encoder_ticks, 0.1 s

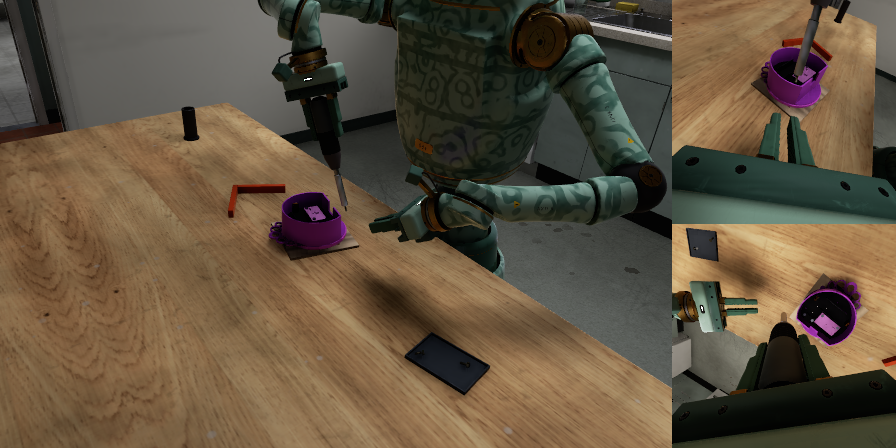R joints 107 11 -95 84 -95 87 10, 476 56 259, -11 30 -95, 56 -77 -30, 37. L joints 15 54 -25 111 112 -55 137, 441 186 103, 30 -81 -51, -94 -34 0, 11. Torso joints 301. Base. Camera 1039 873 649, -50 -70 -52, -82 57 2
3269,2169,967,3000,963,3039,2164,37,2219,2662,1765,3315,3324,1425,3605,11,301,0,0,2048

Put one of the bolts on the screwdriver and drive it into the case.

3328,2215,922,3086,933,3089,2184,27,2153,2570,1804,3291,3408,1458,3444,51,301,0,0,2048
